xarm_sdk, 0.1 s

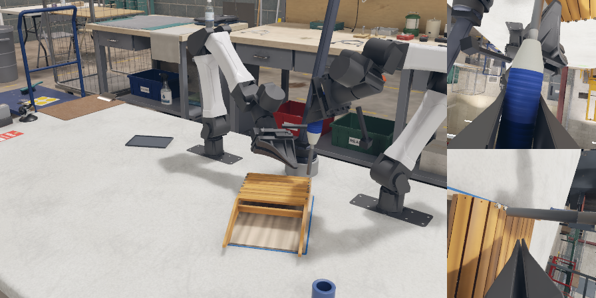R 175 78 108, 53 68 -50, 17 50 85, 3. L 150 117 234, -14 -89 -44, 98 -18 5, 37. Camera 1151 657 618, -71 -59 -38, -64 77 -2
right.set_servo_cartesian([175.1, 78.3, 107.7, 120.7, 8.3, 147.2])
right.set_gripper_position(28)
left.set_servo_cartesian([150.3, 117.2, 233.9, 173.2, 63.5, 73.6])
left.set_gripper_position(421)

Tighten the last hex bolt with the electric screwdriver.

right.set_servo_cartesian([175.1, 78.3, 107.8, 120.7, 8.3, 147.2])
left.set_servo_cartesian([149.2, 118.3, 229.6, 175.7, 63.0, 76.2])
left.set_gripper_position(308)
